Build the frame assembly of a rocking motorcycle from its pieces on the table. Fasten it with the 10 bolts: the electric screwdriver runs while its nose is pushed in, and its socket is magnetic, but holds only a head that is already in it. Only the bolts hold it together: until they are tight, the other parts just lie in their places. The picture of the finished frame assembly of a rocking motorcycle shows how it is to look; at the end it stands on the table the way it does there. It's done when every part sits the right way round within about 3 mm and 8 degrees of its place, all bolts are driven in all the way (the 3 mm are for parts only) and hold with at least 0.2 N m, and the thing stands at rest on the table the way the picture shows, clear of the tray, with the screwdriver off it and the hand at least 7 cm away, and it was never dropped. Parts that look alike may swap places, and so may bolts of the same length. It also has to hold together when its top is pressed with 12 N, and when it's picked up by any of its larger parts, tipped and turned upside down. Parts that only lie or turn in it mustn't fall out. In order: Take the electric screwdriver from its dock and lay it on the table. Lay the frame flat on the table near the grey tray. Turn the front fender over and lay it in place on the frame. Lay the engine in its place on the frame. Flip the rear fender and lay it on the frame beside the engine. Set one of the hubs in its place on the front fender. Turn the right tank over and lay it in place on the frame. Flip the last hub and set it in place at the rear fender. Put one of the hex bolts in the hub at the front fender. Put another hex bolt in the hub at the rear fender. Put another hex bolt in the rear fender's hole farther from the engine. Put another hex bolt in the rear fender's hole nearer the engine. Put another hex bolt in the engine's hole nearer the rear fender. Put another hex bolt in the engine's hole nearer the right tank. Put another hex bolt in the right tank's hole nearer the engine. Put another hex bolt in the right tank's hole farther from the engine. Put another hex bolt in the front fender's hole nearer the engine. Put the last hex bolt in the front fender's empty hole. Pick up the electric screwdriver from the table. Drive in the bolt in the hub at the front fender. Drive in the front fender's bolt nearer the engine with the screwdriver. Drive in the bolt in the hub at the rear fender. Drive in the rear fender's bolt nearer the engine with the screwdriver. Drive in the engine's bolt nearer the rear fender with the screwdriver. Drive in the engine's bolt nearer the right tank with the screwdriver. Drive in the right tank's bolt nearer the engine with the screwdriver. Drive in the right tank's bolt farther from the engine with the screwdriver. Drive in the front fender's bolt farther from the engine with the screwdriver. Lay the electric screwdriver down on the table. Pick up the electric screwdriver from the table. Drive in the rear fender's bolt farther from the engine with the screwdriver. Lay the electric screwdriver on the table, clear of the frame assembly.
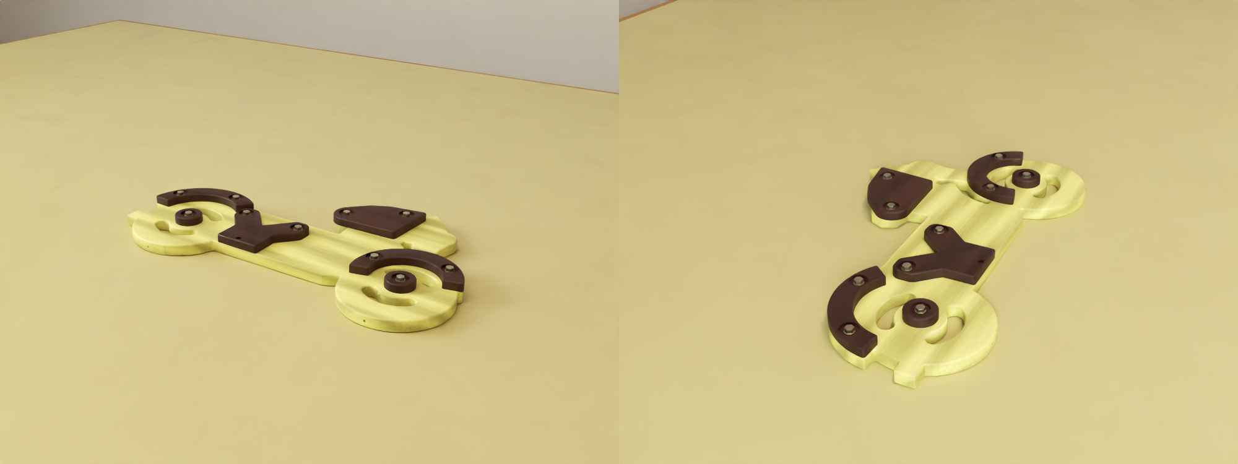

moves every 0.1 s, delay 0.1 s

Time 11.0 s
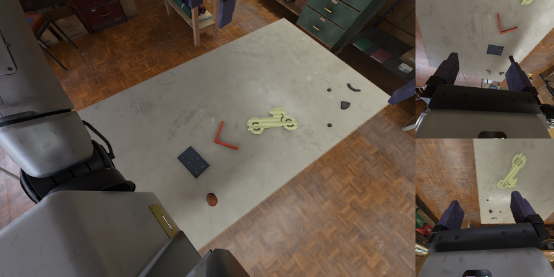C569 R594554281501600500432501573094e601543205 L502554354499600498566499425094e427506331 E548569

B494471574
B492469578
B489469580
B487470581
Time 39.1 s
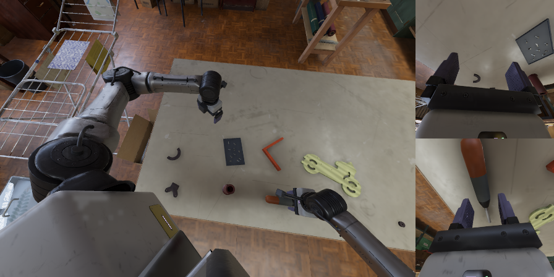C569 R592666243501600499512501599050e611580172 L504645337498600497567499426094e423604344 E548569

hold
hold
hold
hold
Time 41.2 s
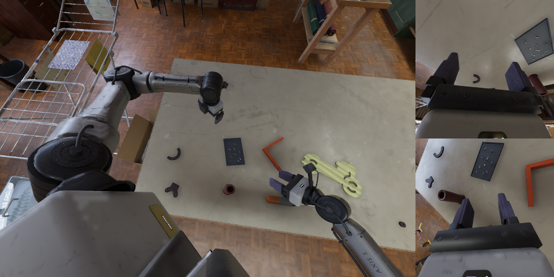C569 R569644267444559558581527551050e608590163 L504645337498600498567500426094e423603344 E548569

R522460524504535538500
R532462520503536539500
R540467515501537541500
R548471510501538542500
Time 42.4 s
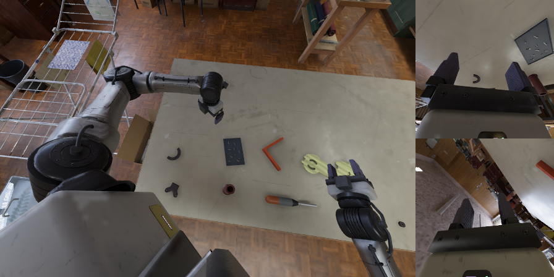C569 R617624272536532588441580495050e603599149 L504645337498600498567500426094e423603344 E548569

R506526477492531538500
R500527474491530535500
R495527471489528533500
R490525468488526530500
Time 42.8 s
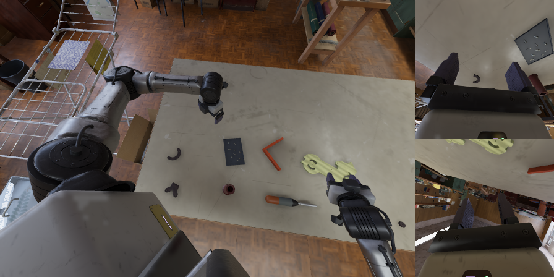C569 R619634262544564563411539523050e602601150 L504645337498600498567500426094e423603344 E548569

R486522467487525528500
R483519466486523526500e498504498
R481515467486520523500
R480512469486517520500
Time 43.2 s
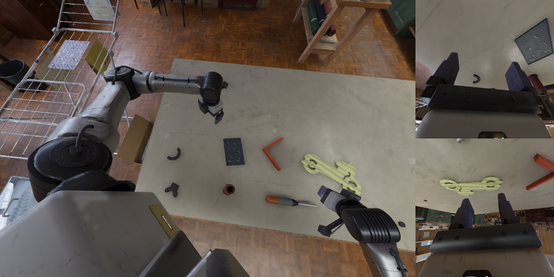C569 R612644246528591531416507553050e602602149 L504645337498600498567500426094e423603344 E548569

R481508472487515517500e498503498
R483505475488513515500
R484503478489511513500
R487501482490508510500
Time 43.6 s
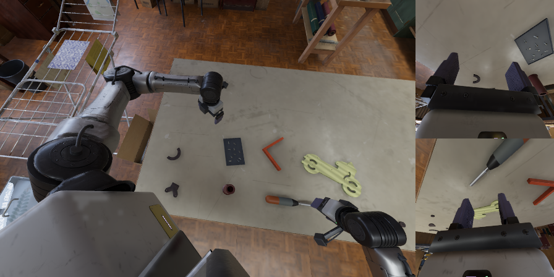C569 R605646236512599512426500567050e601603148 L504645337498600498567500426094e423603344 E548569

R490500486492506507500e498503500
R493499489494504505500
R494500493496503504500
hold
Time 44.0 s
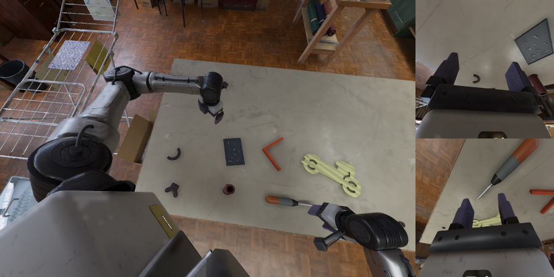C569 R601647231502600501432501573050e600604147 L504645337498600498567500426094e423603344 E548569

hold
hold
R500500500
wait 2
B500500499
B502502494
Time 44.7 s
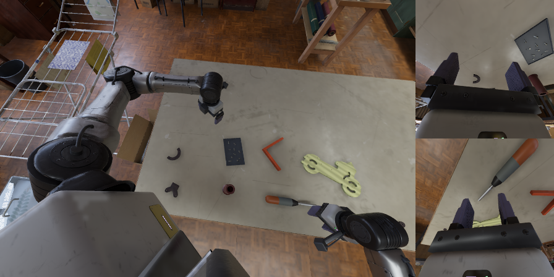C569 R601647230501600500432501574050e600604147 L504645337498600498567500426094e423603344 E548569

B506505485
B511509473
B514513463
B518517453
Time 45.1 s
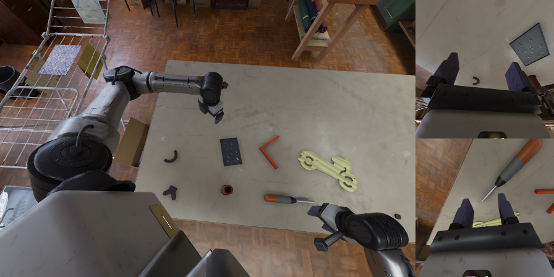C569 R601647230501600500432501574050e601604148 L504645337498600498567500426094e421603343 E548569

B521520445
B523525437
B524529431
B525532426
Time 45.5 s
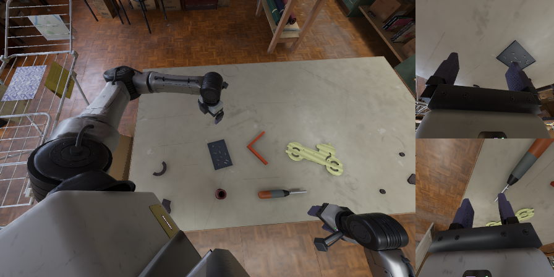C569 R601646230501600500432501574050e602604148 L504645337498600498567499426094e420603341 E548569

B525535422
B523537419
B521539419
B519540420
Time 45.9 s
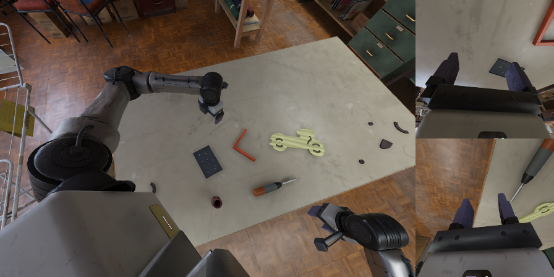C569 R601646230501600500432501574050e603604148 L504645337498600498567500426094e420604340 E548569

B516540422
B512538426
B509536430
B506533437
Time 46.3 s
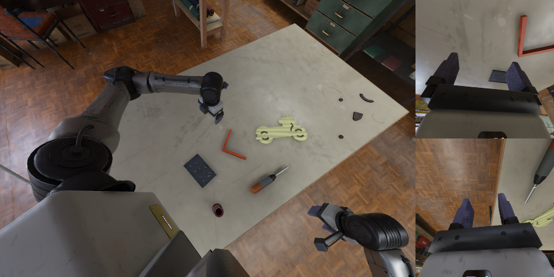C569 R601647230501600500432501574050e600604147 L504645337498600498567500426094e423603344 E548569

B504529444
B503524453
B502518463
B500513473
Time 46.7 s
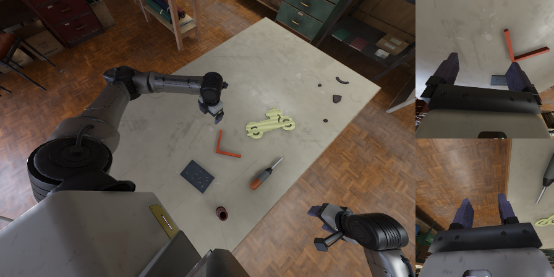C569 R600647230501600500432501574050e602604148 L504645337498600498567500426094e422603343 E548569

B500508483
hold
hold
hold
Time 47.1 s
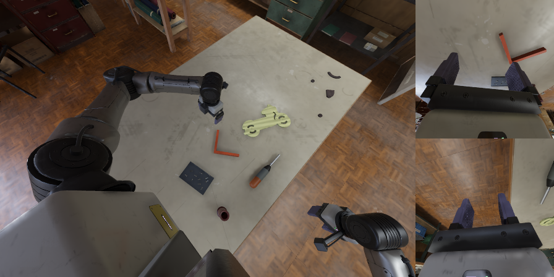C569 R600647230501600500432501574050e600604147 L504645337498600498567500426094e423603344 E548569

hold
hold
hold
hold
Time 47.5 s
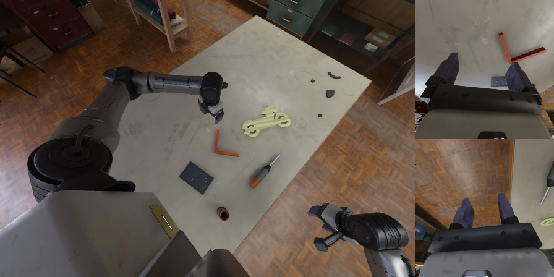C569 R601647230501600500432501574050e600604147 L504645337498600498567500426094e423603344 E548569

hold
hold
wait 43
L501500500
L506502501500501499500
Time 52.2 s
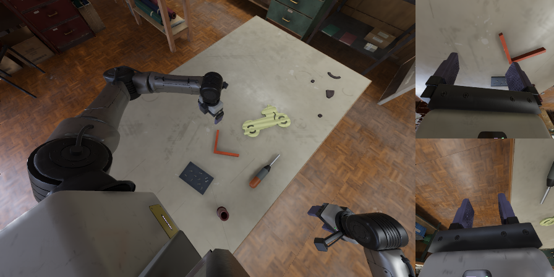C569 R601647230501600500432501574050e600604147 L504645337498600498567500426094e423603344 E548569

L515504502501502498494
L528508502502504496500
L538511502502506494489
L545513503502507493500
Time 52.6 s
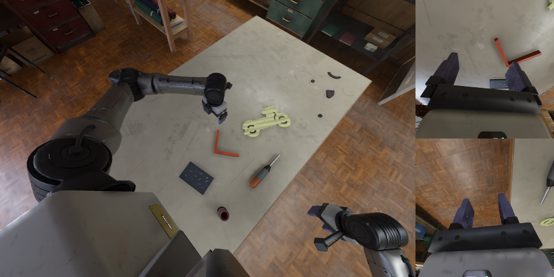C569 R600647230501600500432501574050e600604147 L511647338501600499564498424090e428606344 E548569

L548514505503508493496
L550515506504508493500
L550515506504508493497
L550516505504508492500
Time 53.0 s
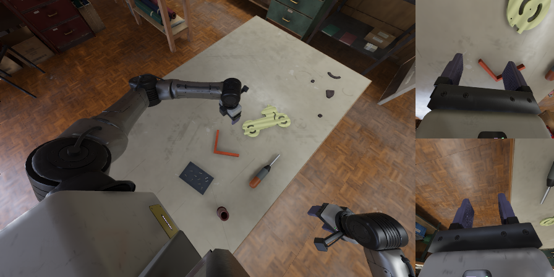C569 R601647230501600500432501574050e600604147 L533654340512599503554496416076e447612341 E548569

L550516505504508492500
L550517505505507492500
L551516505505507493500
L551515504505507493500
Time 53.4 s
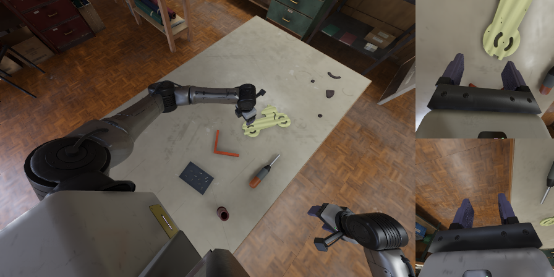C569 R601647230501600500432501574050e600604147 L552660342522597506545495411076e459615337 E548569

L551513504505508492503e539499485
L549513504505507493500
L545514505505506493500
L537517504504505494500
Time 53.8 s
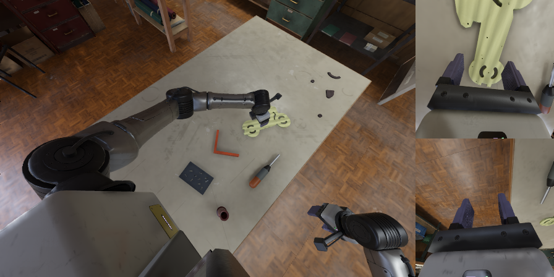C569 R601647230501600500432501574050e600604147 L573666343532594509534497406076e477616330 E548569

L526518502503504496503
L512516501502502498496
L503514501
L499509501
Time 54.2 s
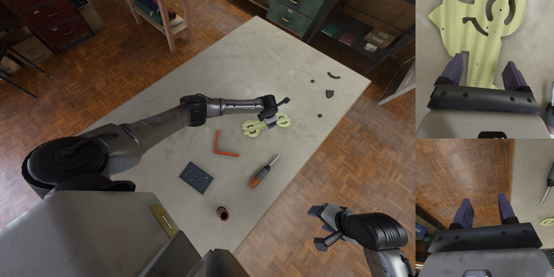C569 R601647230501600500432501574050e600604147 L585674344538592511528500404075e488617322 E548569

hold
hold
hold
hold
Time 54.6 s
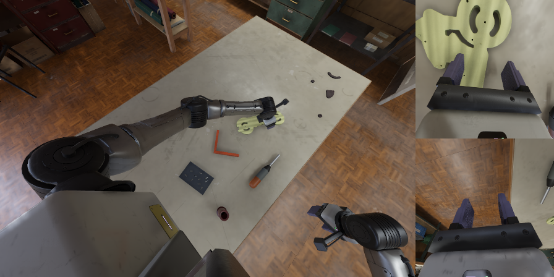C569 R601647230501600500432501574050e600604147 L585675344538592511529500404075e488617322 E548569

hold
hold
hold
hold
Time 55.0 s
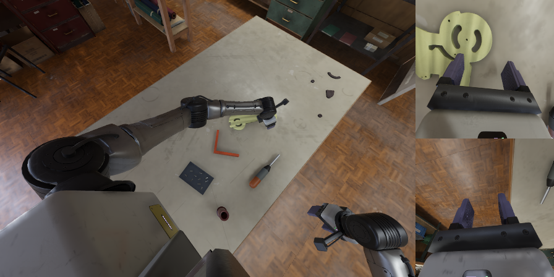C569 R601647230501600500432501574050e600604147 L585675344538592511529500404075e488617322 E548569

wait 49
L499496500
L499490500
L491487505499501505500
L479487512497502512500
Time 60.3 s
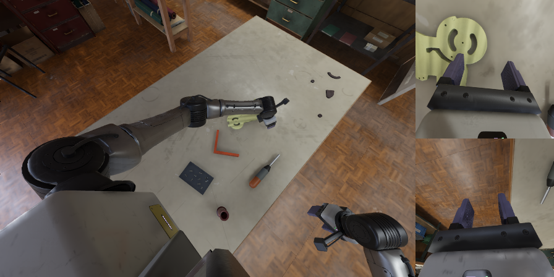C569 R601647230501600500432501574050e600604147 L585673344538592511528500404075e487616324 E548569

L466492517495502518500
L456499520493502522500
L456508519493502522500
L465514515494502518500
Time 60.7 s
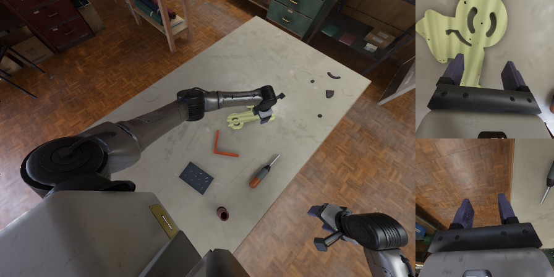C569 R601647230501600500432501574050e600604147 L572670351516599504526500403075e485612328 E548569

L478516508497502512500
L490515503
L497511501
hold
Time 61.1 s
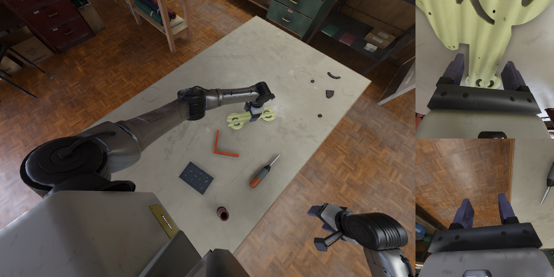C569 R601647230501600500432501574050e600604147 L561677355498600499524499403075e487612327 E548569

hold
hold
L500500500
hold
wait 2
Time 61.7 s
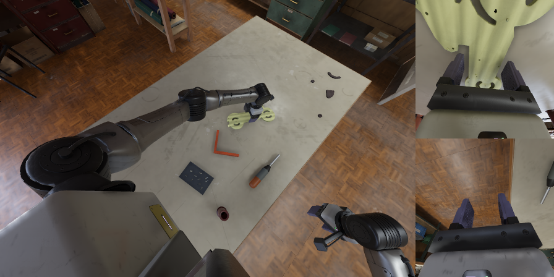C569 R601647230501600500432501574050e600604147 L561677355498600499524499403075e487612327 E548569

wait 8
L500501500
L500505499
L500508499
L500509499
L500508500
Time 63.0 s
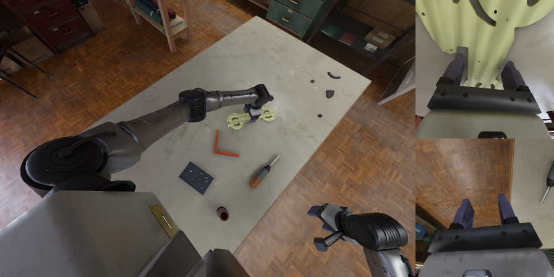C569 R601647230501600500432501574050e600604147 L561679355498600499524499403075e487612326 E548569

L500505500
hold
hold
L500500500499500501477
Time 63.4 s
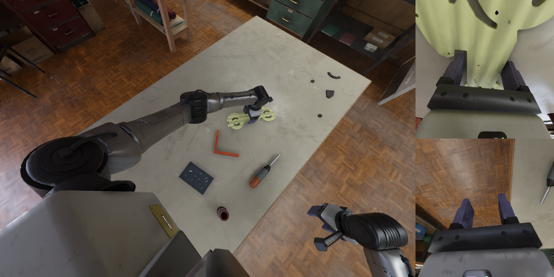C569 R601647230501600500432501574050e600604147 L561681355498600499524499403075e488613325 E548569

hold
L501499500500500500500
hold
L499500500
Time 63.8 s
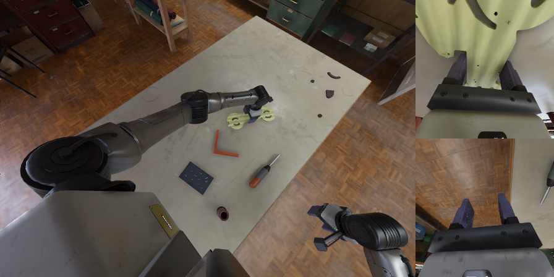C569 R601647230501600500432501574050e600604147 L562681355498600498524499403065e489613325 E548569

hold
hold
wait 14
L500498500
L500494500
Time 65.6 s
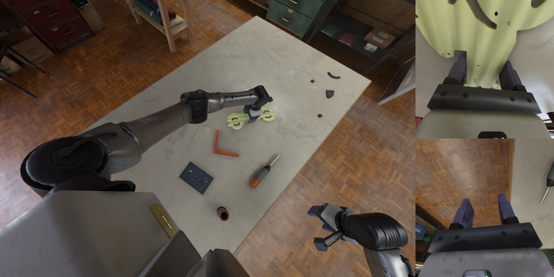C569 R601647230501600500432501574050e600604147 L561681355498600498524499403064e489613325 E548569

L500485500e494494509
L500476501
L500470502
L500468501
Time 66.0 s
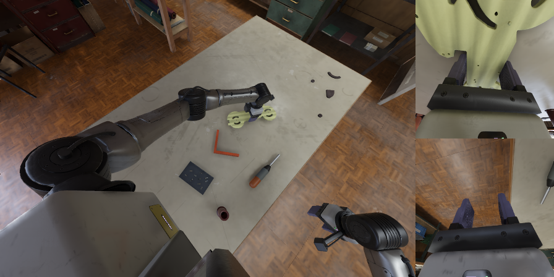C569 R601647230501600500432501574050e600604147 L561675355498600499524499403064e486610328 E548569

L500474500
L500483500
L500491500
hold
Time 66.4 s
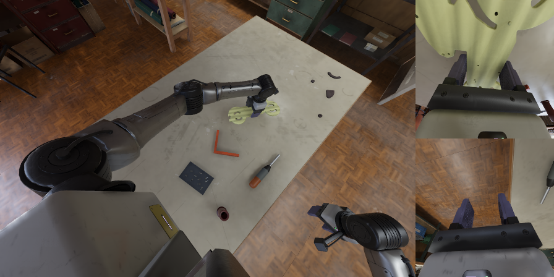C569 R601647230501600500432501574050e600604147 L561664355498600498524499403064e483607332 E548569

hold
hold
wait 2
B500500502
B500500508
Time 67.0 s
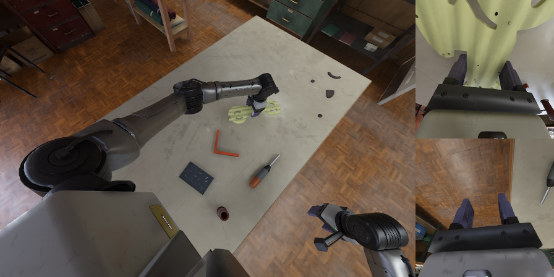C569 R601647230501600500432501574050e600604147 L561664355498600498524499403064e483607332 E548569

B500499516
B500498524
B500498531
B499498538
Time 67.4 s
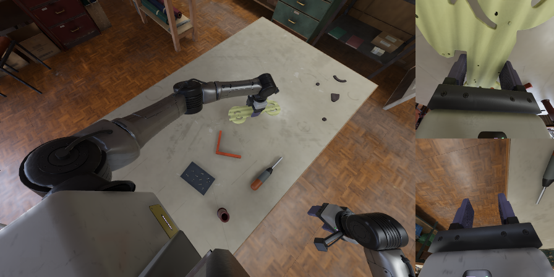C569 R601647230501600500432501574050e600604147 L561664355498600498524499403064e484607332 E548569

B499498545
B500497551
B500496557
B500496563
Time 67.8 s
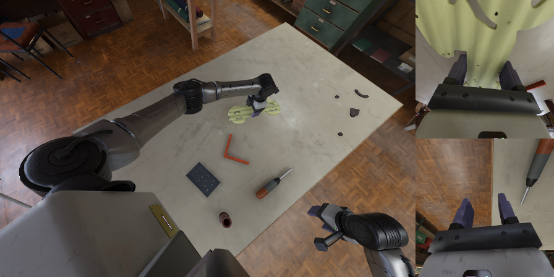C569 R600647230501600500432501574050e600604147 L561664355498600498524499403064e484607332 E548569

B499496567
B499496572
B499495576
B498495579
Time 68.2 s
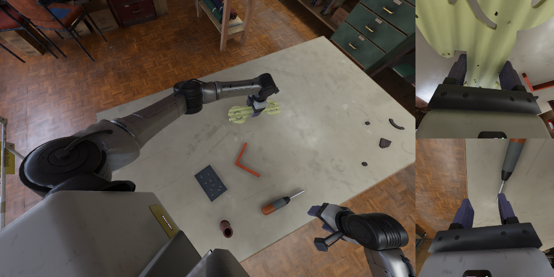C569 R600647230501600500432501574050e600604147 L561664355498600498524499403064e484607332 E548569

B497495582
B498495584
B498495585
B496495585
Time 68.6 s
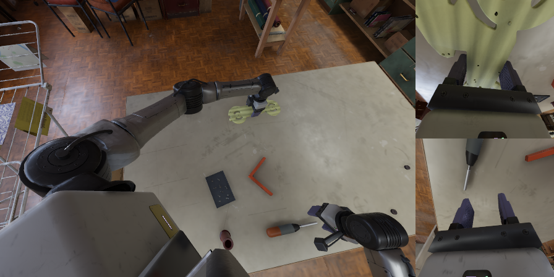C569 R600647230501600500432501574050e601604147 L561664355498600498524499403064e484607332 E548569

B496495585
B496496584
B496496583
B496496581
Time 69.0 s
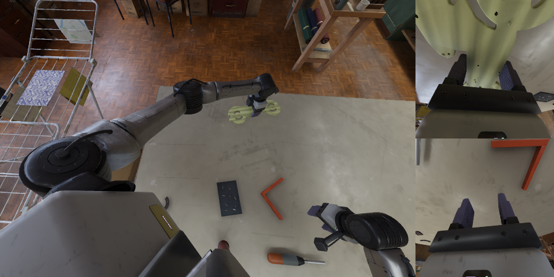C569 R601647230501600500432501574050e600604147 L561664355498600498524499403064e483607332 E548569

B496497577
B496498574
B497498570
B497498565
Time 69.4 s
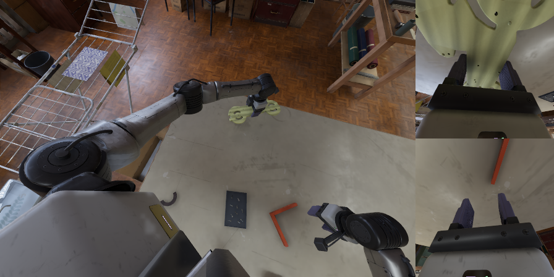C569 R601647230501600500432501574050e600604147 L561664355498600498524499403064e483607332 E548569

B497498560
B497499555
B497499548
B497499541
